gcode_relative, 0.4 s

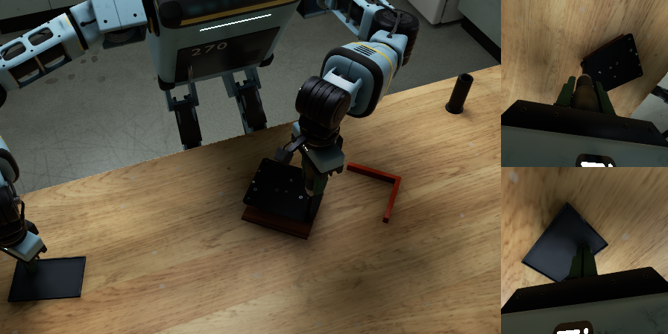R 456 -571 21, 0 -1 -100, -75 -66 0, 2. L 585 14 206, 0 0 -100, -100 -8 0, 35. Camera 1156 -321 1022, -61 22 -77, 35 94 -1

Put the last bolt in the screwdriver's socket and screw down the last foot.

T1 G91 G1 X-6.9 Y40.2 Z36.1 A2.0 B-1.0 C6.6 S0.0
T2 G91 G1 X-0.3 Y0.1 Z6.2 A-0.2 B-0.1 C1.8 S0.0
